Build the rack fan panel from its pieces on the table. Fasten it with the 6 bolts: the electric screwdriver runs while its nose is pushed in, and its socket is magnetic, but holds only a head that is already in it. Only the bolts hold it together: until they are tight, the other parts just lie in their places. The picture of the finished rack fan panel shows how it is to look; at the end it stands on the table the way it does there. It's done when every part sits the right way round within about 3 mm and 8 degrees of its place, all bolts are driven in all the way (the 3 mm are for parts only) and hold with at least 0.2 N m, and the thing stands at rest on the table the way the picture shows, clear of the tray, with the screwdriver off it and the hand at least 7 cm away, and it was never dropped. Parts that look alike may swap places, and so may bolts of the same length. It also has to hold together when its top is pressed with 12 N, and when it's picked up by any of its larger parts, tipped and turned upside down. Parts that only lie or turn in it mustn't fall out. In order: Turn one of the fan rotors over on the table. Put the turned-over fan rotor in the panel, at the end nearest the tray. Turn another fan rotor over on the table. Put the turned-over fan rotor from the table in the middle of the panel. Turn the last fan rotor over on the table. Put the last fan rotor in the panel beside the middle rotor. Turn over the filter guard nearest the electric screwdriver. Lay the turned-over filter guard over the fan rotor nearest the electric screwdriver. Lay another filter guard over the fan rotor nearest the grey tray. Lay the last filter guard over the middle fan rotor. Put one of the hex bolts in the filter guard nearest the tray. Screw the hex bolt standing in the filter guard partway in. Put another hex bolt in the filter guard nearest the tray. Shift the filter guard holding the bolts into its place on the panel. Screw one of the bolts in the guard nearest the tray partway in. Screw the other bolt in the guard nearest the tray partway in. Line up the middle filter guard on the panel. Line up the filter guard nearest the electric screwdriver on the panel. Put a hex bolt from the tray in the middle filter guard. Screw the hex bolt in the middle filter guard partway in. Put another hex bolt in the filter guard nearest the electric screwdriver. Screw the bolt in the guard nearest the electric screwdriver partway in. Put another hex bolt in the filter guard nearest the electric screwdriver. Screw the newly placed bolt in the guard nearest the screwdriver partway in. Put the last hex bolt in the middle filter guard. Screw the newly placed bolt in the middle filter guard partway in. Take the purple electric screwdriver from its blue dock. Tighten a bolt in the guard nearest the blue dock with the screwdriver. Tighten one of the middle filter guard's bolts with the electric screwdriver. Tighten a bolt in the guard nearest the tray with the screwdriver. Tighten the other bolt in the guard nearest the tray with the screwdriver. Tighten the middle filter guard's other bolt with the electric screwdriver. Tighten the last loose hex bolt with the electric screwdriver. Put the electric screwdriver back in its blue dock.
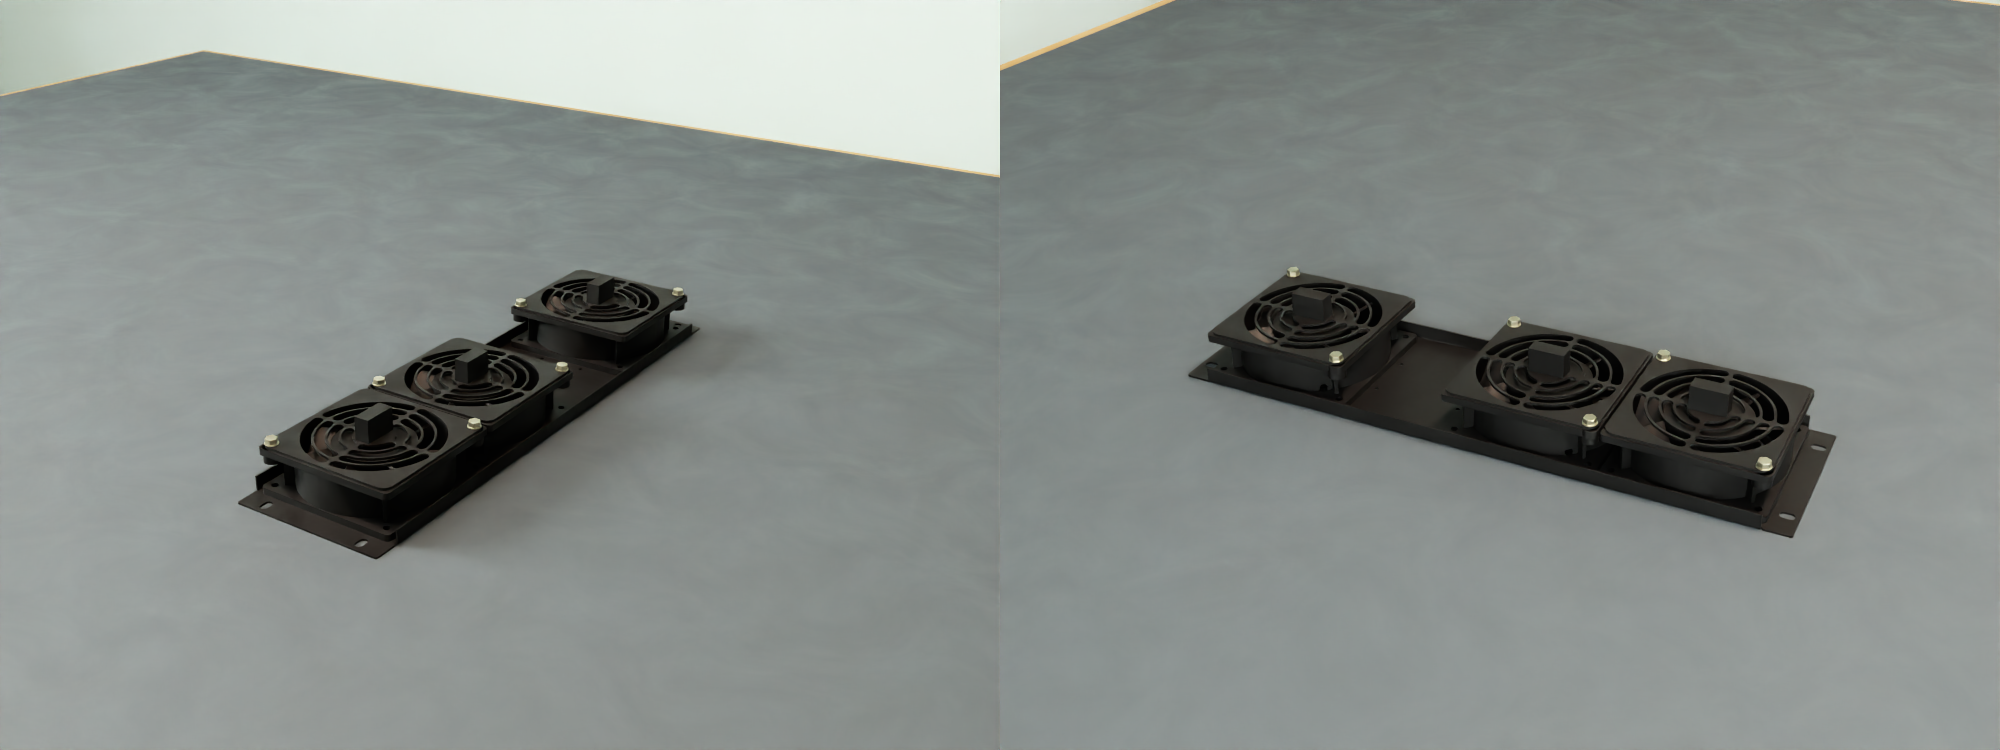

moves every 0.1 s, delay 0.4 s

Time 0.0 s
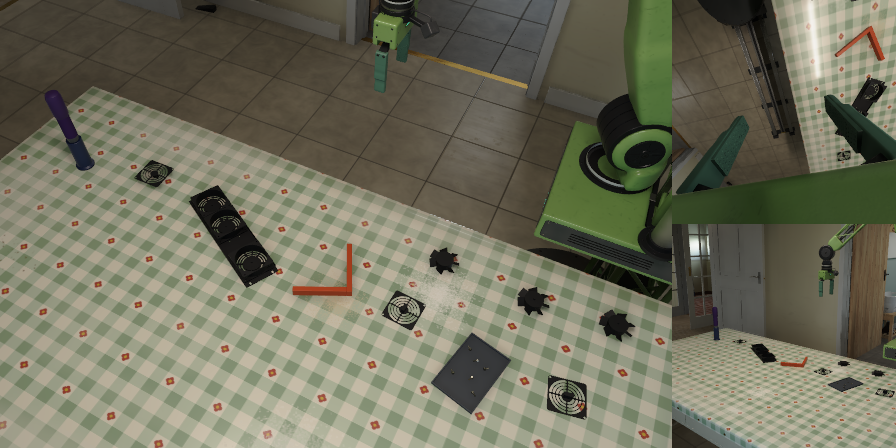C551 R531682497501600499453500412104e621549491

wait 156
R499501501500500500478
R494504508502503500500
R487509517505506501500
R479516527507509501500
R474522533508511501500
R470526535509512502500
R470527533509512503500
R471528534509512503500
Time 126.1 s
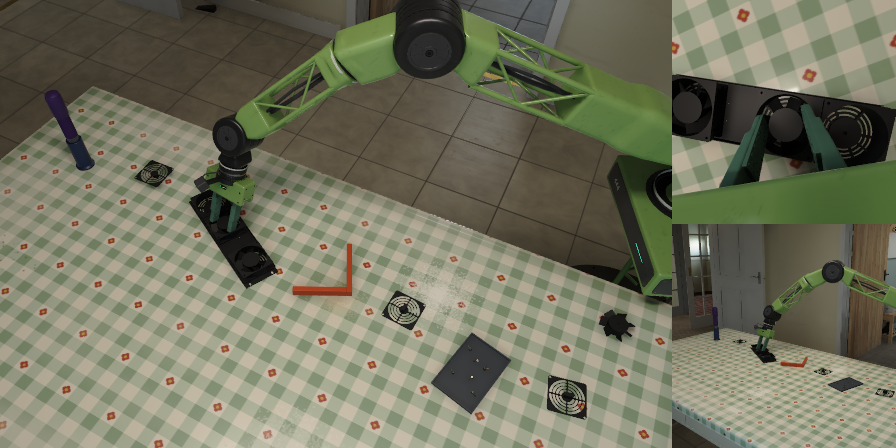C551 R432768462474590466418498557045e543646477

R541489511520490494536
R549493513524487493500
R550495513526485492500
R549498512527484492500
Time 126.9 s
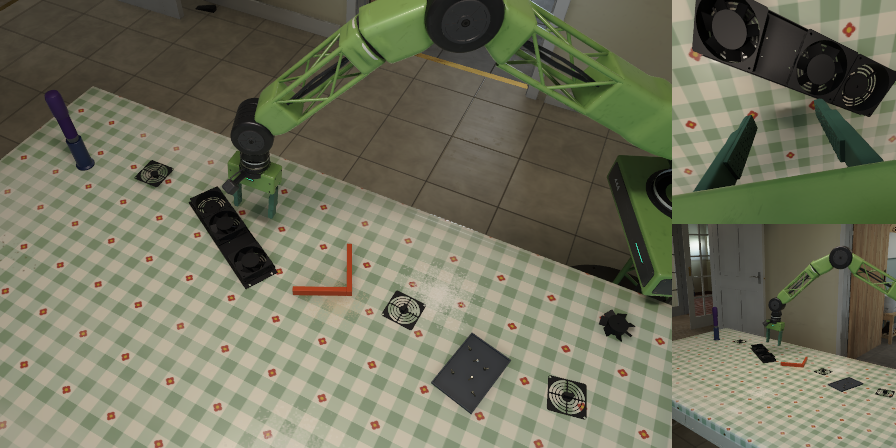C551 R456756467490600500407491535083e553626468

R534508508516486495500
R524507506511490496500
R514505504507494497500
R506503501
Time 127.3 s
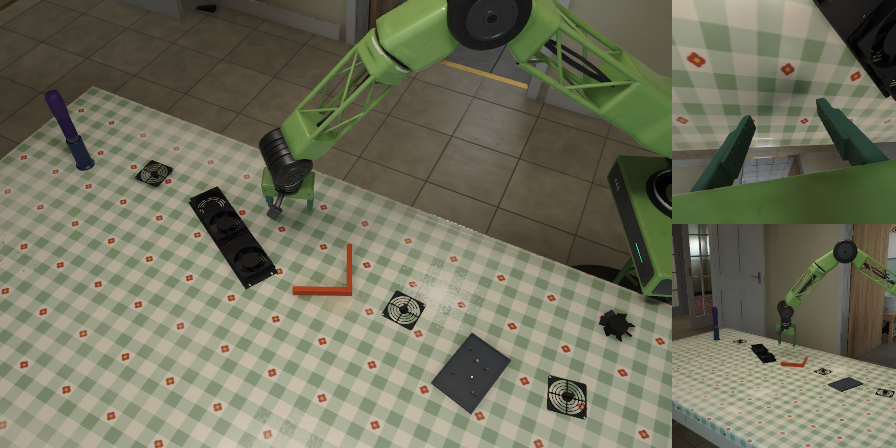C551 R477759471496594533400494506082e558617457

hold
hold
hold
hold
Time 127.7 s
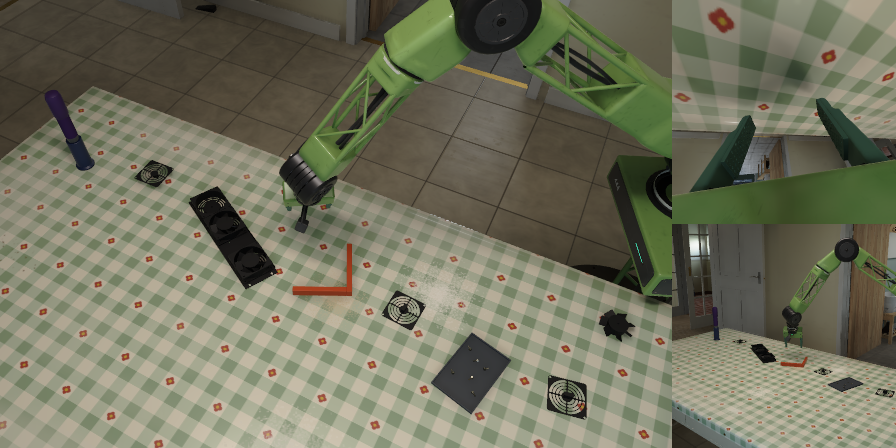C551 R485761473495589545400499493082e560616452

hold
B497502500
B492504500
B486506500
B480508499
R500500500 B474511499
B469514499
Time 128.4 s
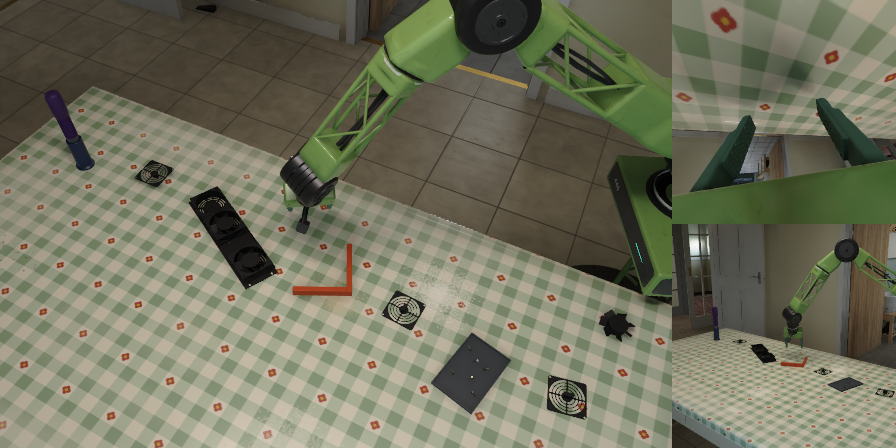C551 R486761473496589545400499493082e560616451

B464516499
B459517499
B454519498
B450521498
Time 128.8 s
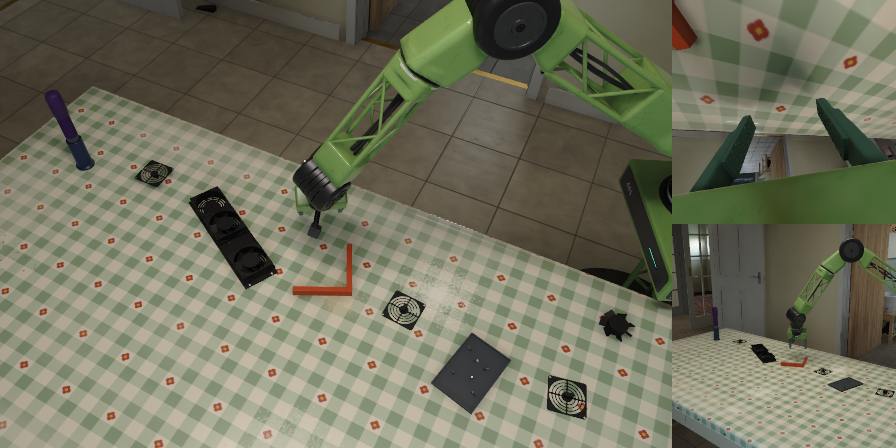C551 R492762470496589545400499493082e568616448

B446523498
B443525498
B440526498
B437526498
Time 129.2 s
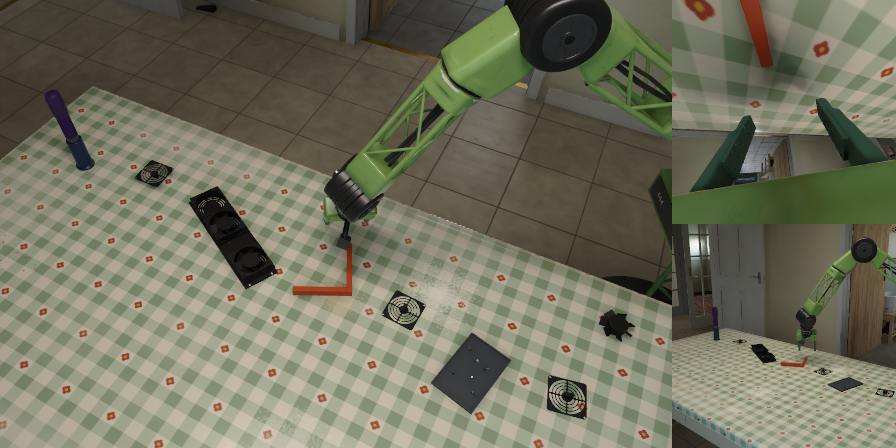C551 R508761463496589545400499493082e584616440

B435527498
B433528498
B432528498
B431528498
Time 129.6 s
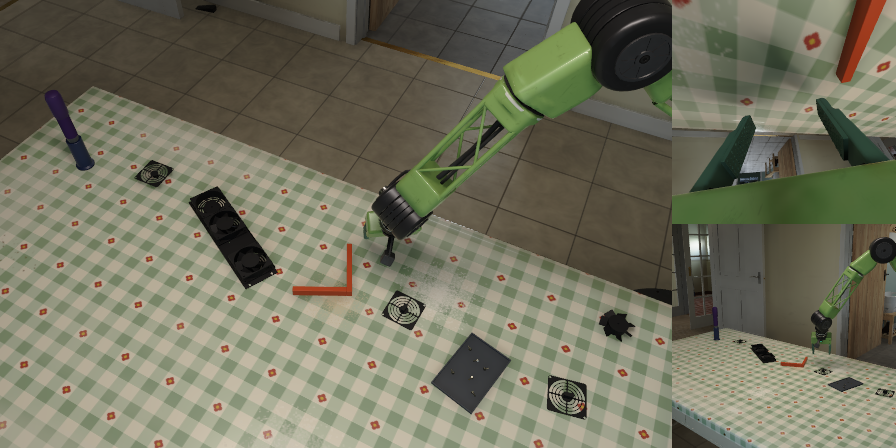C551 R534761451496589545400499494082e608616428

B432528498
B432528498
B433527498
B434526498
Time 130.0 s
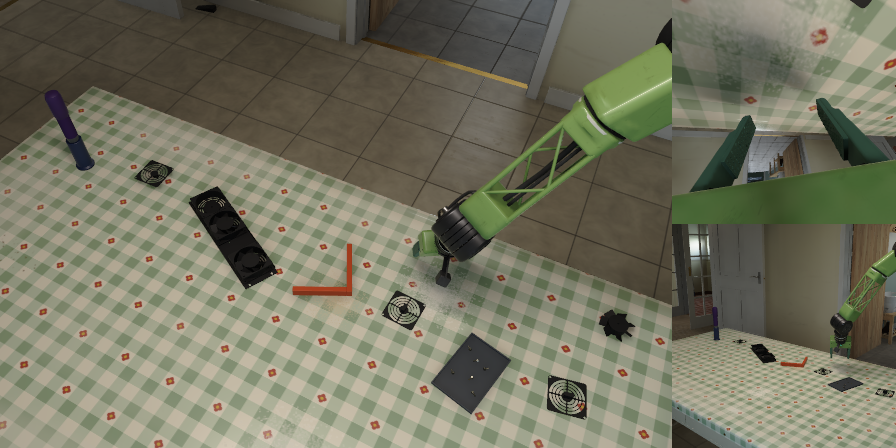C551 R558761439497589545400499494082e635616415

B436526498
B439525498
B441523498
B445522498
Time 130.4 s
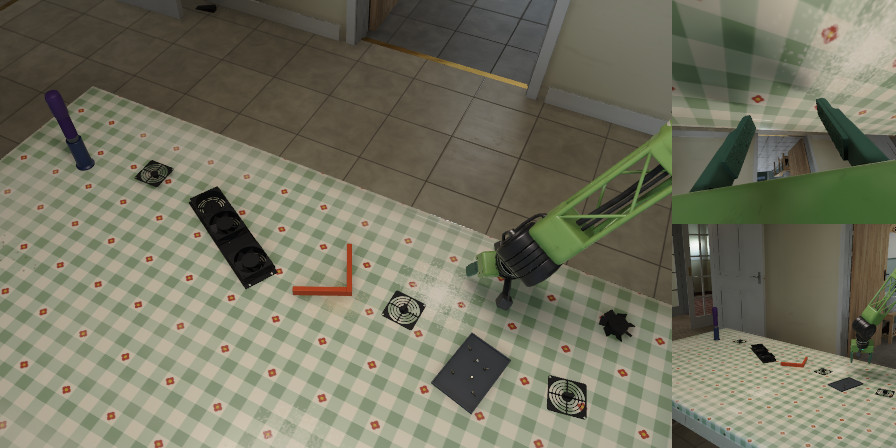C551 R590761424497589545400499495082e663616401

B449521498
B453518499
B457516499
B462515499
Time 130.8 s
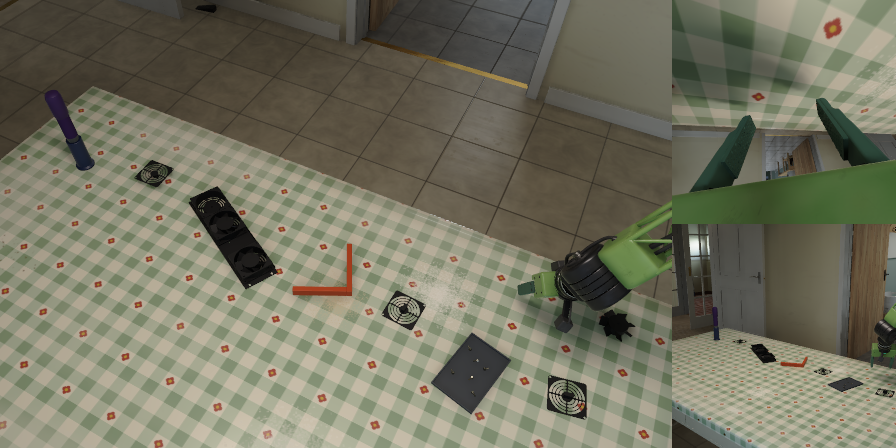C551 R612761414497589545400499495082e689616388

B468513499
B473510499
B479508499
B484507499
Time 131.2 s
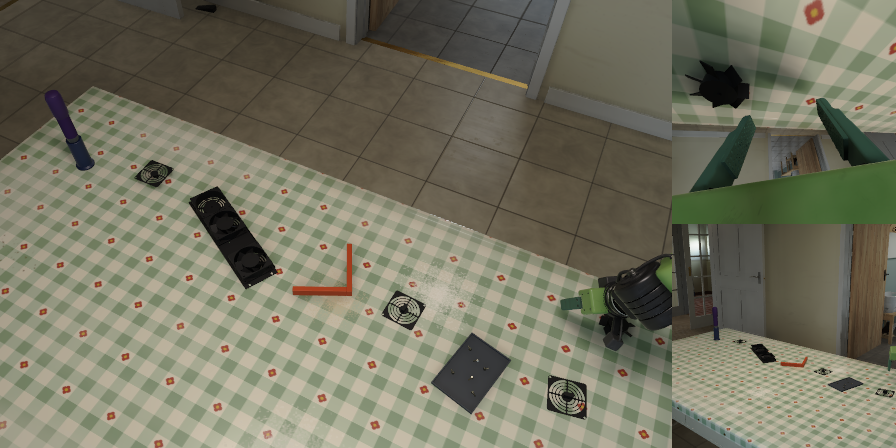C551 R635761403497589545400499496082e708616379

B490504500
hold
hold
hold
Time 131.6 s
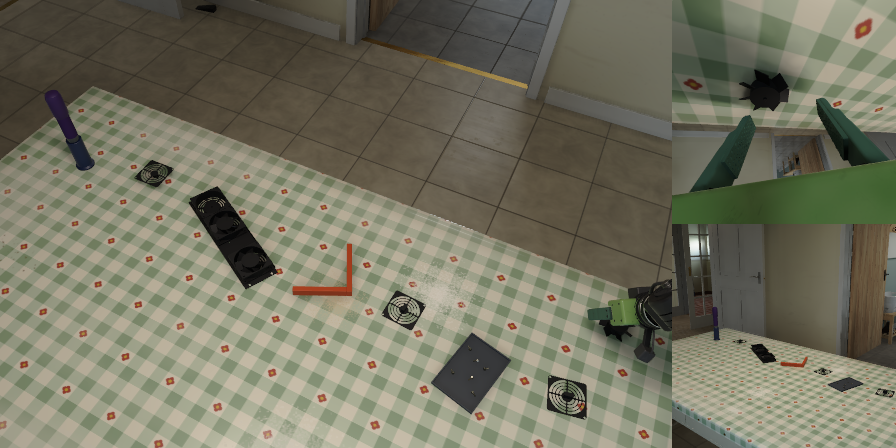C551 R647761398497589545400499496082e720616373

hold
hold
hold
hold
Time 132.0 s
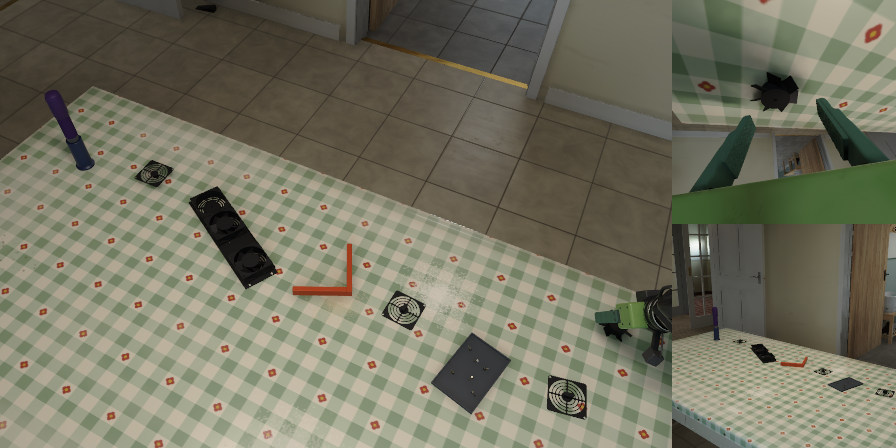C551 R649761396498589545400499496082e722616372

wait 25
R501502500503500500500
R502505499508500500500
R503509497514500501500
R504510496517500501500
R503511496516500501500
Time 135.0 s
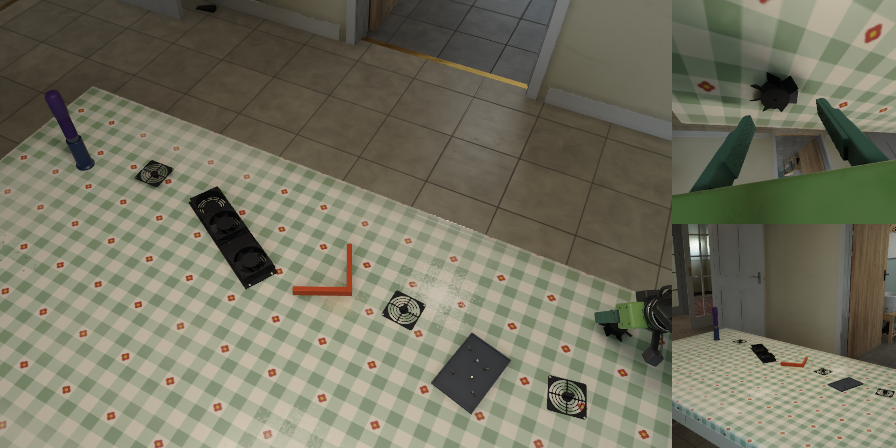C551 R649761397498589546400499496082e722616372

R502511497512499501500
R501511498508499501500
R502510500
R502509501
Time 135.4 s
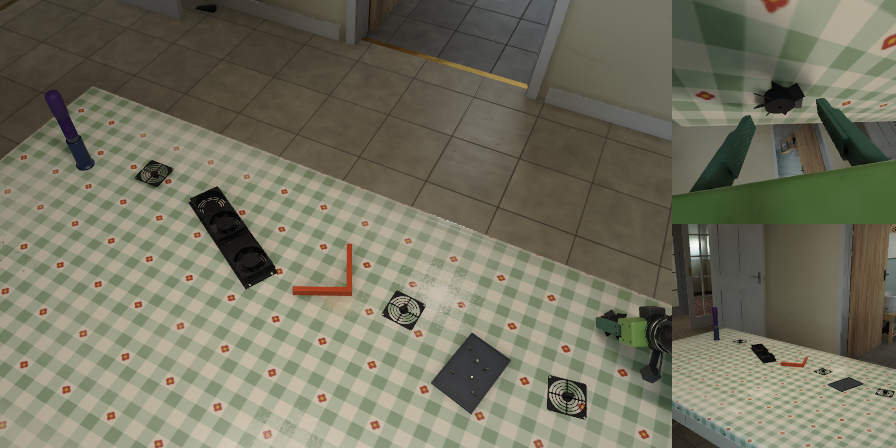C551 R650765395497580560400499496082e719621365

R501504501
R500501500
hold
R500500500500500500460
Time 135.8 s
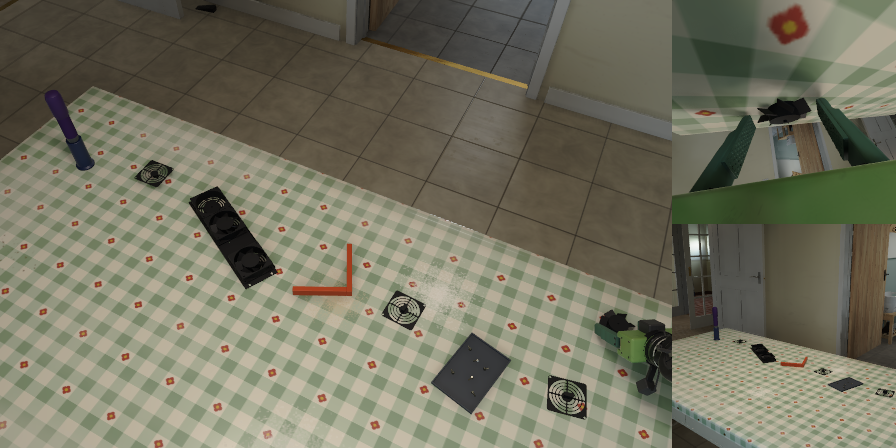C551 R651770395496572570400499495082e715628360

R500500500500500500460
R500500500500500500460
R500500500500500500490
R500500500500500500490
R500500500500500500490
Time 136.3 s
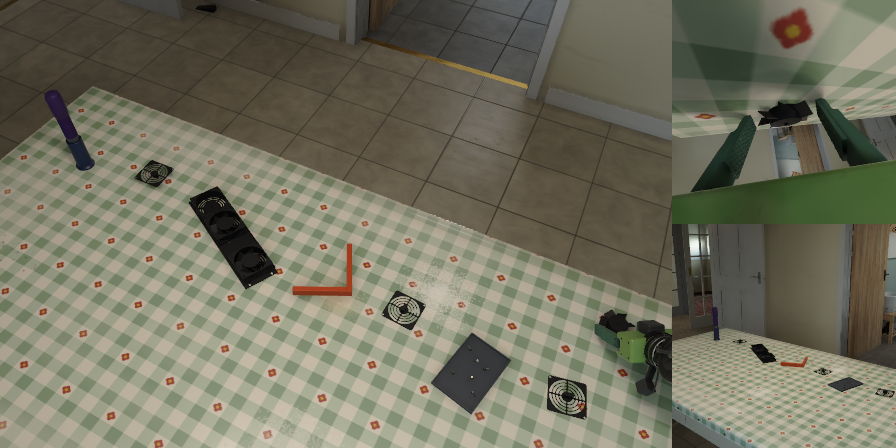C551 R651771395496572570400499495073e715629360

hold
hold
hold
hold
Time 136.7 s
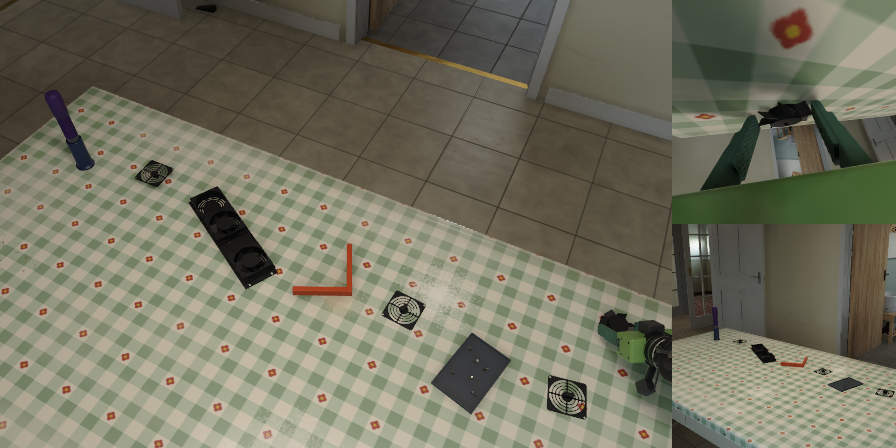C551 R651771395496572570400499495068e715629360

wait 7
R500498499498500499500
R500494498493500499500
R500491498485501499500
R500492498478501498500
R500494497473500498500
R500494496474500499500
R500493496477500499500
R500495496479500498500
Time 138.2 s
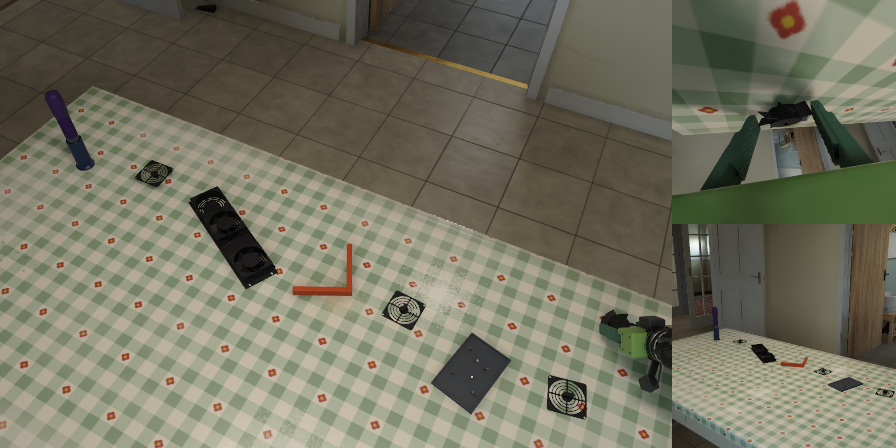C551 R651768394497579562400499496068e717624363

R501495497479500498500
R501495497478500499500
R501496497479500499500
R501496497479500499500
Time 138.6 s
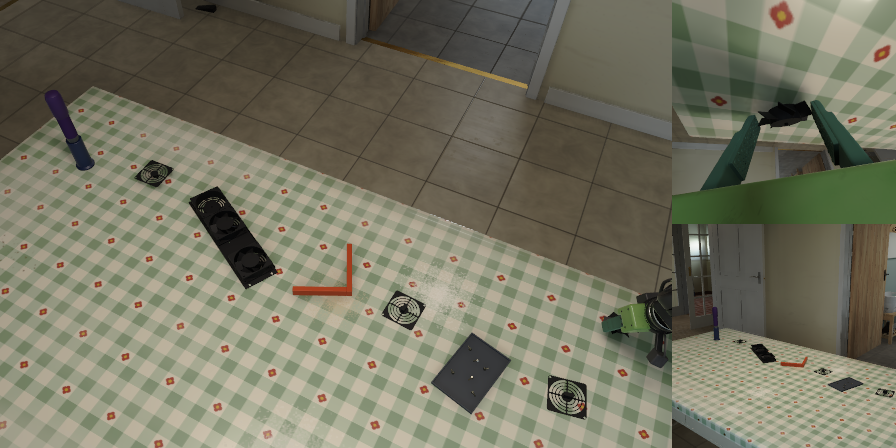C551 R651765393499595531400500496068e722615376

R500497497477500498500
R499497498476500498500
R499499497475500498508
R500498495472500498500
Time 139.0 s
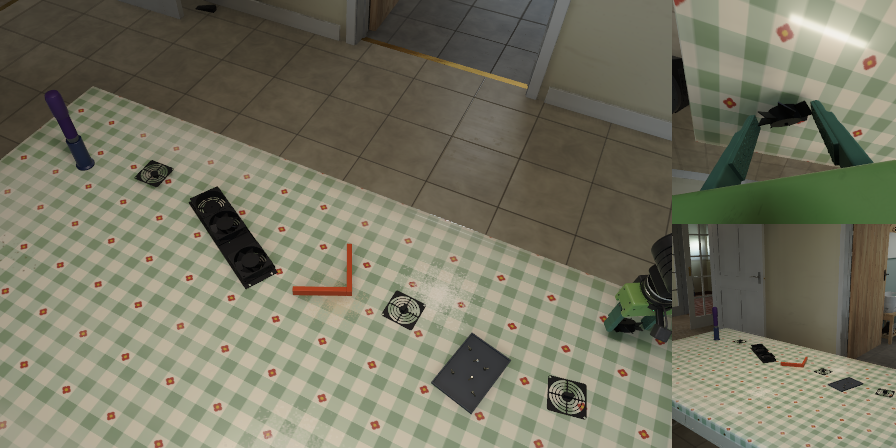C551 R651763392500600505400500496068e725612387

R500497495468500498500
R500498496465500498507
R500499497465500498500
R500500497467500498500
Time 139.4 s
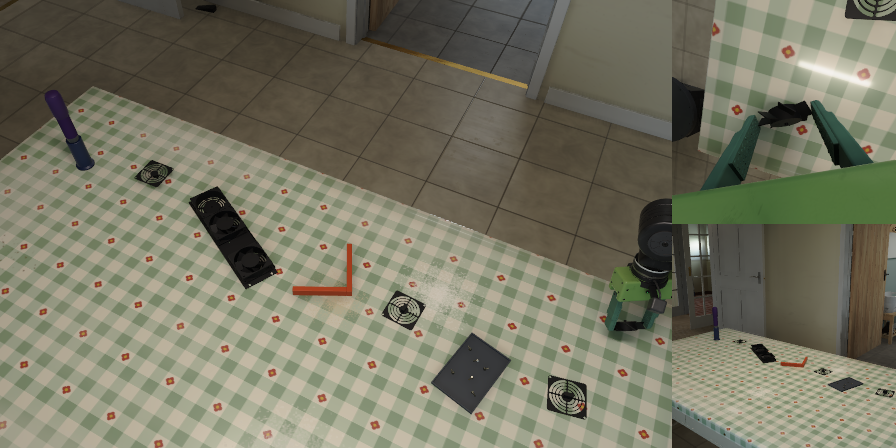C551 R651761391502595469400501496068e724615399

R500501497471501498500
R500504501478501499500
R500505506486500500500
R500507510493500500500
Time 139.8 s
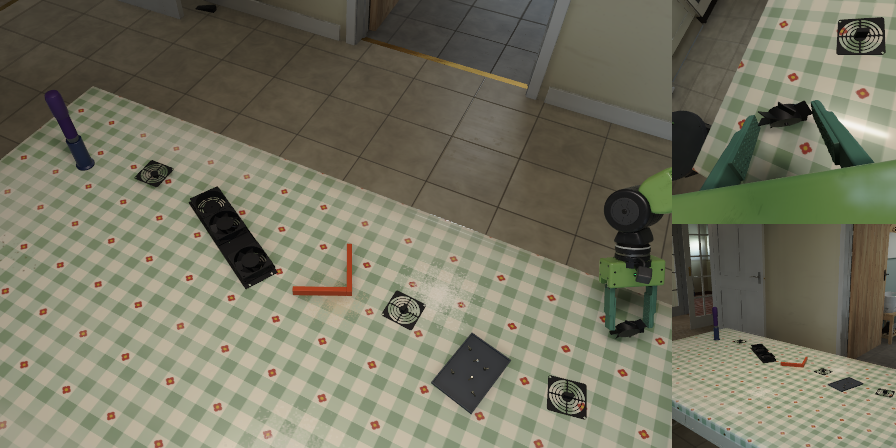C551 R651760390504575433400502496068e719627416

R500509511
R499512510
R499514509
R499515507
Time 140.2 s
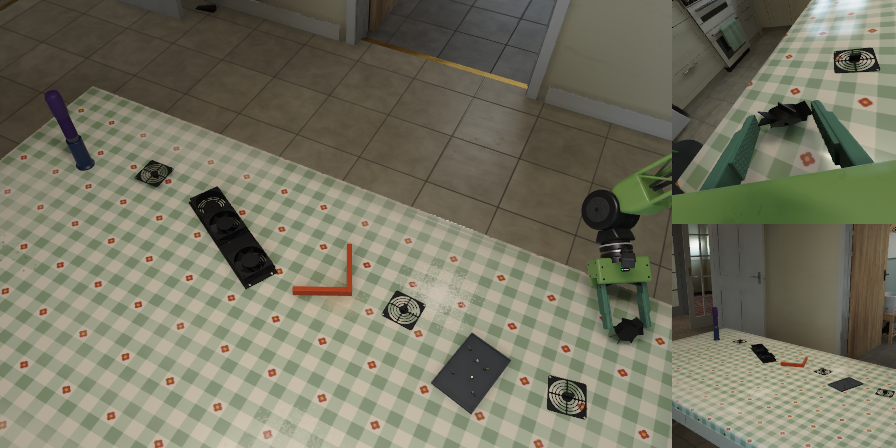C551 R651761390504545411400501496068e714641425

R500512504501500500514
R500507502501500500508
hold
hold
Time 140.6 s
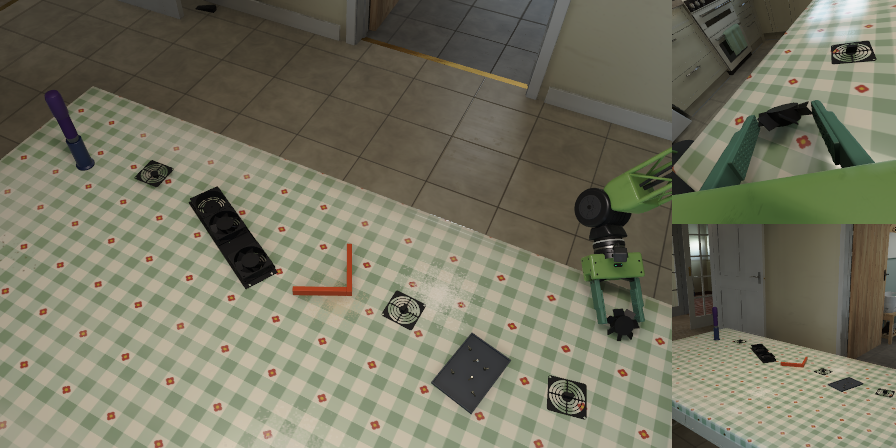C551 R651765395504542410400501496069e713646430

hold
hold
hold
hold
